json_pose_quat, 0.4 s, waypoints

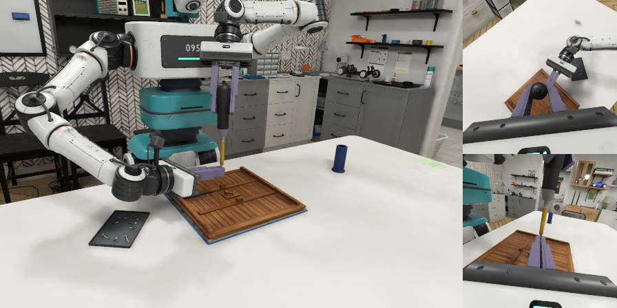R 431 -55 117, -24 95 -18, 97 25 0, 2. L 438 -51 288, 39 -27 -88, -57 -82 0, 34. Base. Camera 1107 -431 457, -80 49 -35, 51 86 3
{"right": {"position": [0.431, -0.055, 0.117], "rotation": [0.507, -0.472, -0.605, -0.392], "gripper": 0.002}, "left": {"position": [0.438, -0.051, 0.288], "rotation": [0.074, 0.925, -0.290, 0.235], "gripper": 0.034}, "base": [0.000, 0.000, 0.000]}

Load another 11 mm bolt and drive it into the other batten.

{"right": {"position": [0.431, -0.054, 0.120], "rotation": [0.507, -0.471, -0.605, -0.393], "gripper": 0.000}, "left": {"position": [0.437, -0.050, 0.289], "gripper": 0.000}}
